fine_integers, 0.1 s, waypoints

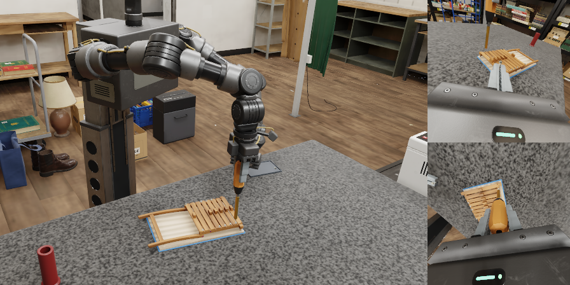R 628 -211 213, -2 -3 -100, 78 -62 0, 31. L 540 -29 99, 17 -97 -16, -98 -18 0, 2. Base. Camera 1051 -1158 829, -43 79 -44, 86 50 5
62798,-21063,21348,28148,13569,-435,3122,54008,-2913,9949,14644,-12242,12471,198,0,0,0

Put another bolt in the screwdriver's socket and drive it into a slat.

61731,-22272,21450,28149,13477,-387,0,54022,-2917,9916,14643,-12243,12470,336,-1,2,1
